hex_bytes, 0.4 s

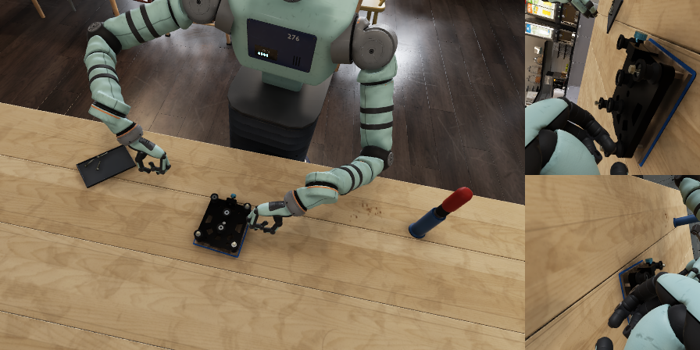R -250 718 453, -12 89 -43, 99 12 -3, 6, tips 15 27 91, 15 53 92, 6 37 62. L 47 735 300, -23 86 -46, 97 18 -15, 5, tips 14 -27 90, 15 -53 91, 5 -36 62. Base. Camera 1554, 6 84 54, 100 -7 0

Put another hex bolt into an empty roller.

9663E984D85CB867B3EE5800800800800800800800800800800800800800800800F00800800800800800800800800800800800800
